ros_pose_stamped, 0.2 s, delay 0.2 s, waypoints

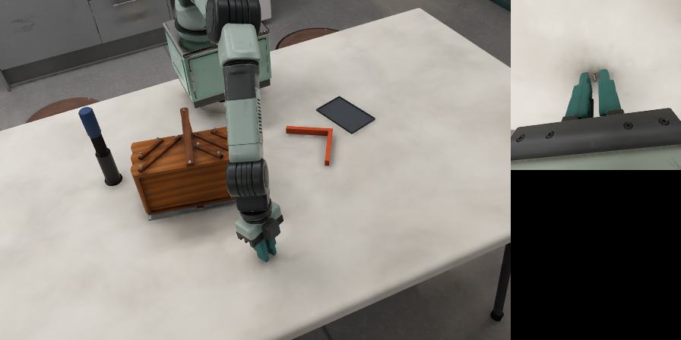R 629 -129 19, 12 6 -99, -40 92 0, 14. Camera 1240 -337 920, -67 22 -70, 39 92 -8
pose: {position: {x: 0.6286, y: -0.1294, z: 0.0188}, orientation: {x: -0.201, y: 0.977, z: 0.016, w: 0.067}}
gripper: {position: 0.0137}

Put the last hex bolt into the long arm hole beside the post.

pose: {position: {x: 0.6286, y: -0.1295, z: 0.0138}, orientation: {x: -0.195, y: 0.978, z: 0.014, w: 0.067}}
